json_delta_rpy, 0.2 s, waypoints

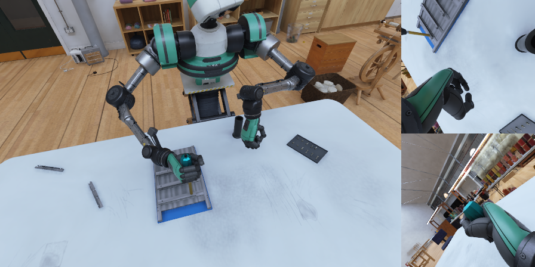R 615 -150 208, 17 98 5, 97 -18 19, 0, tips 36 65 102, 20 36 71, 6 34 71, -9 29 68, -20 28 67. L 505 96 115, 24 64 -73, -26 76 59, 0, tips 17 -37 106, 19 -57 108, 6 -44 74, -9 -40 66, -21 -39 60. Base. Camera 956 -221 694, -70 12 -71, 21 98 -5

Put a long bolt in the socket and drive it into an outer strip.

{"right": {"position": {"x": 0.9, "y": -0.9, "z": -6.9}, "rotation": {"roll": 0.7, "pitch": 0.4, "yaw": -0.1}, "thumb": {"thumb_x": -2.1, "thumb_y": 9.3, "thumb_z": -5.5}, "index": {"index_x": 1.2, "index_y": 9.0, "index_z": -17.0}, "middle": {"middle_x": -0.9, "middle_y": 10.0, "middle_z": -17.0}, "ring": {"ring_x": -1.6, "ring_y": 10.1, "ring_z": -19.0}, "little": {"little_x": -1.0, "little_y": 11.0, "little_z": -19.0}}, "left": {"position": {"x": 0.7, "y": -0.2, "z": -0.4}, "rotation": {"roll": 0.0, "pitch": 0.1, "yaw": 0.0}, "thumb": {"thumb_x": 0.1, "thumb_y": -0.1, "thumb_z": 0.0}, "index": {"index_x": -0.1, "index_y": 0.2, "index_z": 0.0}, "middle": {"middle_x": -0.1, "middle_y": -0.2, "middle_z": 0.3}, "ring": {"ring_x": 0.0, "ring_y": 0.0, "ring_z": 0.1}, "little": {"little_x": 0.1, "little_y": 0.0, "little_z": 0.1}}}
